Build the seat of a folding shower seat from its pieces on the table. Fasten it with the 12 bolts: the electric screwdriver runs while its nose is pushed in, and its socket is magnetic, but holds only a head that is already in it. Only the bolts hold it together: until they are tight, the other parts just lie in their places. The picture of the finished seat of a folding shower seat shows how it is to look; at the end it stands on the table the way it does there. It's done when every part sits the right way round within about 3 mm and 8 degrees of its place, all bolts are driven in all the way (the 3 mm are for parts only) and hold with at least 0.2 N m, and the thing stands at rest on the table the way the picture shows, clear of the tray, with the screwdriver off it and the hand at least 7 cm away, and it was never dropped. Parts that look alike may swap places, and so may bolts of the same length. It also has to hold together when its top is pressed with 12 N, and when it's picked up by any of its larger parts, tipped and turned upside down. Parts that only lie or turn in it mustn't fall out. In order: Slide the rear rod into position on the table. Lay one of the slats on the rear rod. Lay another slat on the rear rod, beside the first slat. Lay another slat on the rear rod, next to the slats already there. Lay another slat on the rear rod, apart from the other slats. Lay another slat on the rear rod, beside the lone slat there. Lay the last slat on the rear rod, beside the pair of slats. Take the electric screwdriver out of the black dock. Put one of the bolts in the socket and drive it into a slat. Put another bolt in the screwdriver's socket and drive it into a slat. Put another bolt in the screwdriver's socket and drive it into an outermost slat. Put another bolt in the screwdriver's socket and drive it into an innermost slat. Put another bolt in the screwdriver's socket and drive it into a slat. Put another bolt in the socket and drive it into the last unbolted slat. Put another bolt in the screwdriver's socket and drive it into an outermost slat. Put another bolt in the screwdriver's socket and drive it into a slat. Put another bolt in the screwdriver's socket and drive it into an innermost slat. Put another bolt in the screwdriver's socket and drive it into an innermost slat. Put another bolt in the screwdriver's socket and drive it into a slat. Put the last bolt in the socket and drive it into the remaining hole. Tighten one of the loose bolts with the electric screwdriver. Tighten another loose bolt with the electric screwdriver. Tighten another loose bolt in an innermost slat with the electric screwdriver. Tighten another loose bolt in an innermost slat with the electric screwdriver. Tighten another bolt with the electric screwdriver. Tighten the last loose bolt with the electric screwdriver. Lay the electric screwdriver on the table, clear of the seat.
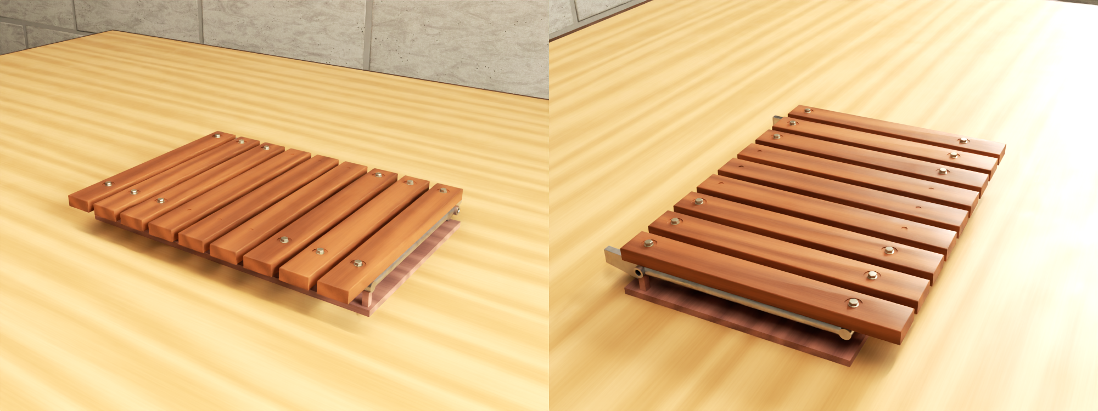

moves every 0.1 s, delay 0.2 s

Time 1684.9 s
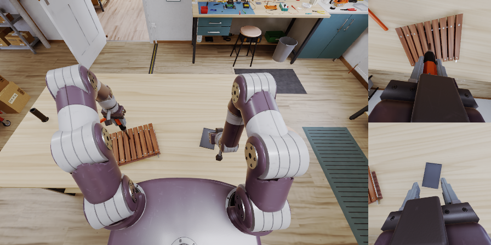C556 R537687357493570571599499510056e538581322 L419679365500600499599500489031e435568322

R453498493527486507500 L548499496500517499500e526495503
R454496488526486508500e473550486 L548500494499518499500
R455494484524486509500 L547497496500518500500e527496502
R461494482520488508500e482537480 L548498495500517500500
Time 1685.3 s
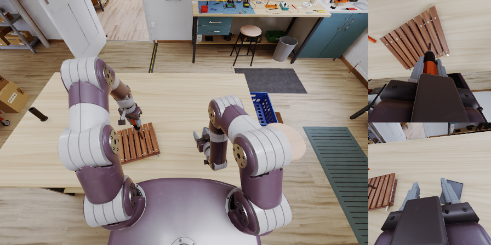C556 R516685356472534590595500530056e526601319 L440677364500600499593500464031e447563322

R469494483516489507500e489526477 L548498496500518499500e528498502
R478496485511492505500 L549500494499518499500
R486496489507494504500e498512488 L550499495500518499500
R493499494 L549500495500518500500
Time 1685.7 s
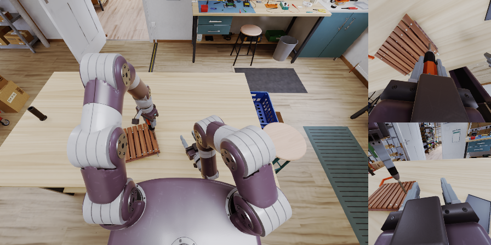C556 R501682351456508589590500544056e520611312 L458675362500600499582500442031e456561322

L548498495500518500500
R500499498501499500500 L543497496500516499500
L536497498500513499500
L527497499500510499500
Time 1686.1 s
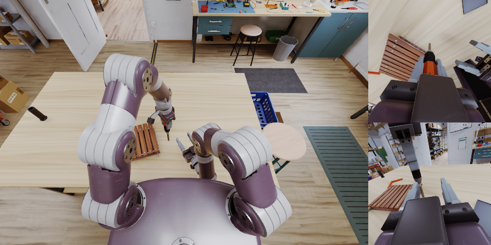C556 R497681348451501587587500549056e519614309 L481675360499600498561499420031e471562321

L518498498500506499500
L509498499500503500500
hold
L500498499
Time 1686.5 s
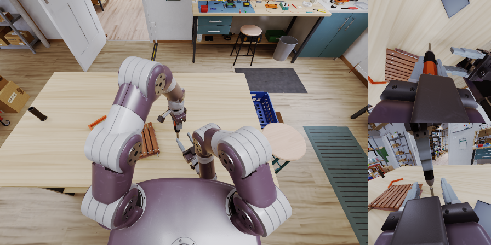C556 R497681348451500587587500549056e519614309 L492675360499600498550499413031e476563320

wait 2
R500499499
hold
R499499501
R497499504
R495499509e501498497
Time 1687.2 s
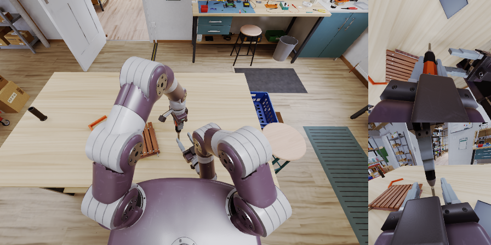C556 R497681348451500587587500549056e519614309 L492675360499600498549499413031e476563320

R492499514
R491499516
R490498516
R491499514
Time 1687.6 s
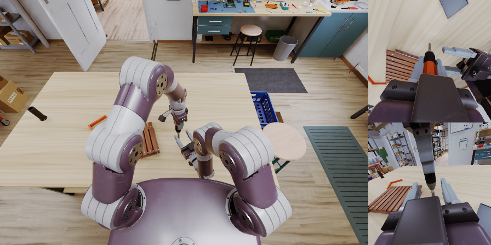C556 R494681354451500587587500549056e520613309 L492674360499600498549499413031e476563320

R493499512
R495499509
R497499505
R499499502
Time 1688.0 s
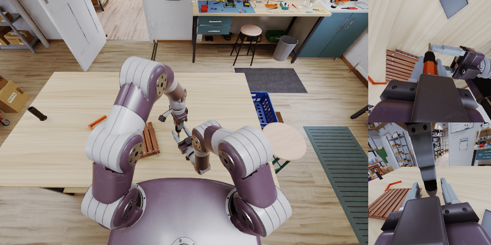C556 R491681360451500587587500549056e519612311 L492674360499600498549499413031e476563320

hold
hold
hold
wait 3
R500499499500500500460
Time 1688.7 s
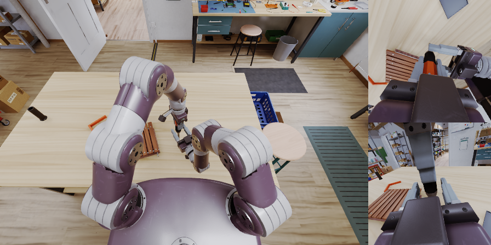C556 R490681361451500587587500549056e519612311 L492674360499600498549499413031e476563320

R500499499500500500460
R500499499500500500460
R499499498500500500490
R499499498500500500490
R499499499501500500490
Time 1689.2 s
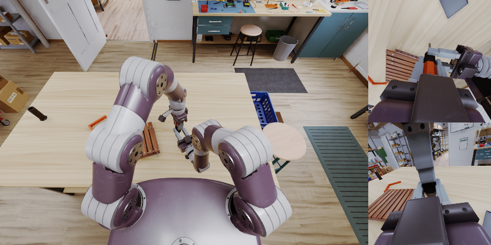C556 R490681361451500587587500549031e519612311 L492674360499600498549499413031e476562320

R499499499501500499500
hold
hold
hold
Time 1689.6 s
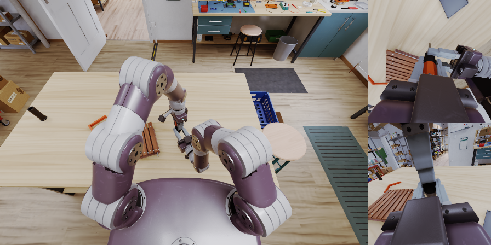C556 R490681361451500587587501549031e519612311 L492674360499600498549499413031e476562320

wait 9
L501498499500500500525
L501499499
R500498499
hold
hold
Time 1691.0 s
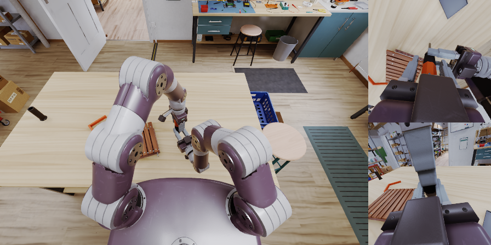C556 R490681361451500587587500549031e518612311 L492674360499600498549499413056e476562320

L500499499
hold
L500496499
L500492498
L500485498
L500477498
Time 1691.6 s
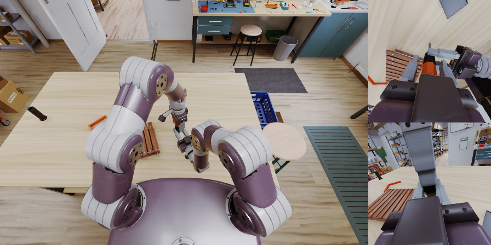C556 R490681361451500587587500549031e518612311 L492673360499600498549499413056e475561319

L500471499
L499467499
R499502501498500499500 L497466498500500500500
R497507505495500497500 L493468497
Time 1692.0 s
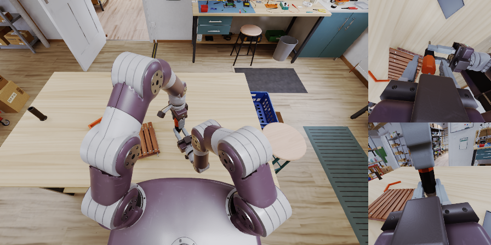C556 R490681361451500587587500549031e518612311 L492663360499600499549499413056e473555314

R494511509489500494500 L486474493
R493514512483500490500 L478483489
R492516513478500487500 L470490485
R493517512474501485500 L462496482
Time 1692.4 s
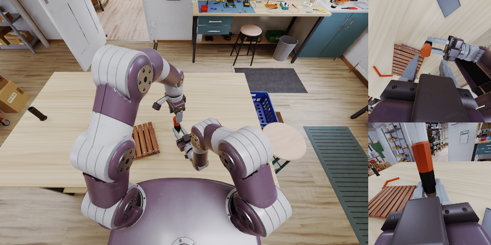C556 R488685365451515586587500549031e518606312 L487650358500600499549499413056e468547307

R496518507472501484500 L458499481
R500521501471500483500 L457500481
R504521496471500483500 L457500481
R507517491471500484500 L457501481
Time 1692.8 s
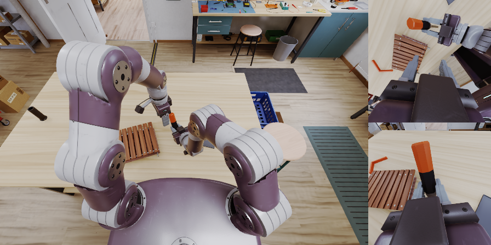C556 R486694370461558571587500549031e516592315 L471649351500600499549499413056e459543301

R509511486471500484500 L458501481
R510505481471500484500e494488511 L458501481
R511504480473500485500 L458502480e483496493
R511507482476500486500 L457503480
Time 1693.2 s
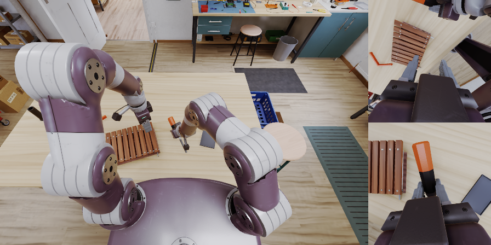C556 R489702365480591536587500549031e515585319 L452650343501600499549498413056e451540296

R509514485482500489500 L457502480
R506521490489500493500 L456500481
R504531493493500496500 L456501481
R501536497 L457502481
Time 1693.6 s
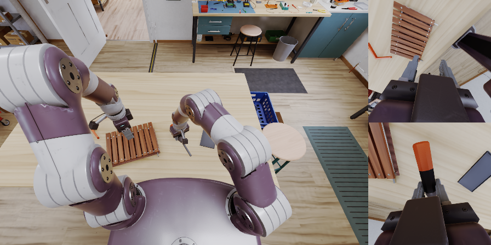C556 R493707358498600504587500549031e512593323 L433651335502600499549498413056e443540292

R500535498 L458502481
R501530498 L458501481
R501522499 L461500483
R501514500 L466500485
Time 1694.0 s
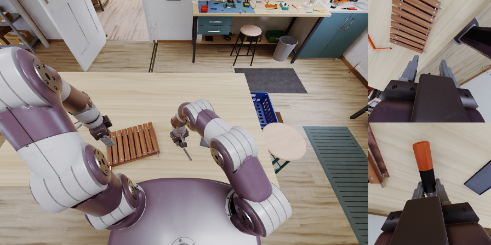C556 R493723357501600499587500549031e511607325 L414652327502600499549498413056e435540289

R501508500 L474501488
R501504499 L483501492
R501502499 L492500496
L497499498
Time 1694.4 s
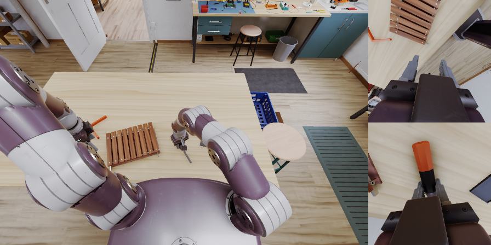C556 R493729357500600500587500549031e511612326 L401652322502600499549498413056e429542289

hold
hold
hold
hold
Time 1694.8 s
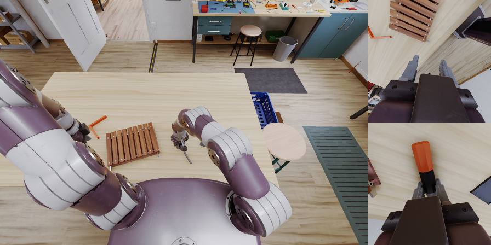C556 R493730357500600500587500549031e511612326 L399653321501600499549498413056e429542289

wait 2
R501500499
R501501499
R501501499
R501501499
R501502498
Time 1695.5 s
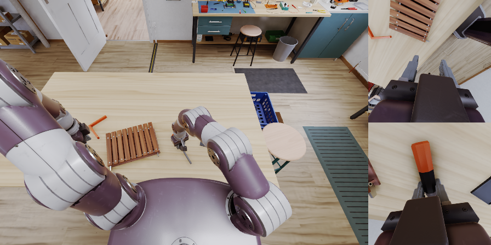C556 R493730357500600500587500549031e511613326 L399653321501600499549498413056e429542289

R501499499
hold
hold
hold
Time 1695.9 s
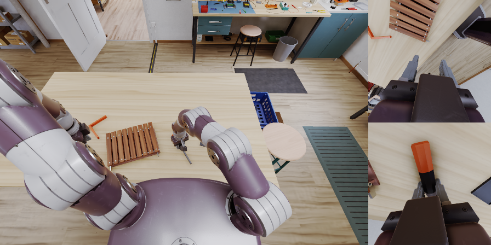C556 R493730357500600500587500549031e511613326 L399653321501600499549498413056e429542289

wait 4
R501499499500500500525
hold
hold
hold
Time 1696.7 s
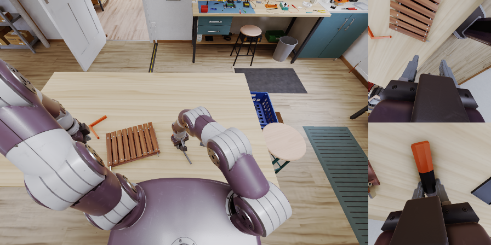C556 R494730357500600500587500549045e511613326 L399653321501600499549498413056e429542289

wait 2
R500498499
R500494499
R501489499
R501482499
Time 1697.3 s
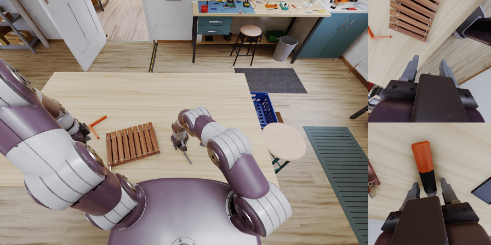C556 R493729357500600500587500549056e511612326 L399653321501600499549498413056e429542289

R501475499
R501468499
R502464499
R502463498
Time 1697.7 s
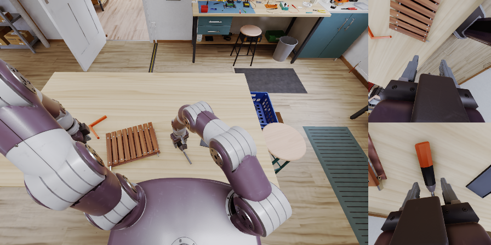C556 R493719357500600500587500549056e511602325 L399653321501600499549498413056e429542289

R502464498
R501467499
R500473500
R500481499
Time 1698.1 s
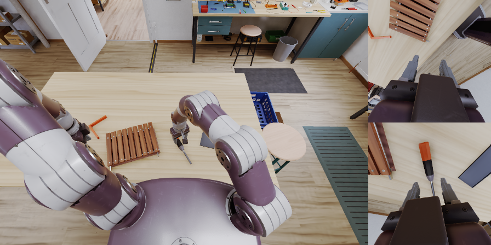C556 R494703357500600500587500549056e513588322 L399653321501600499549498413056e429542289

R500489499
R500494499
R501498499
hold
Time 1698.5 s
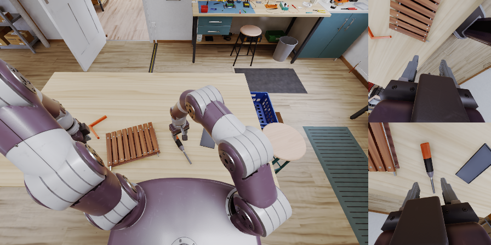C556 R493698357500600500587500549056e514584321 L399653321501600499549498413056e429542289

hold
hold
hold
hold
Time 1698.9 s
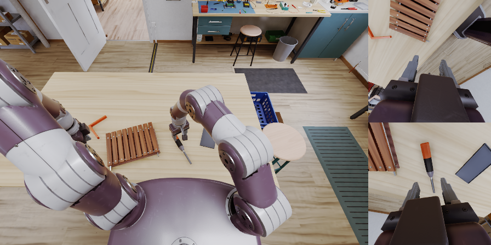C556 R494698357500600500587500549056e514584321 L399653321501600499549498413056e429542289

hold
hold
hold
hold
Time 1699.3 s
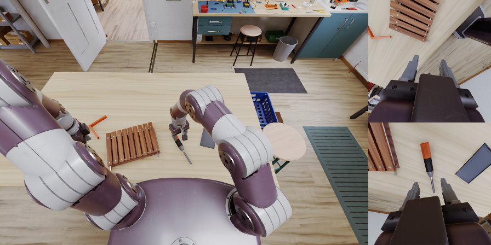C556 R494698357500600500587500549056e514584321 L399653321501600499549498413056e429542289

done
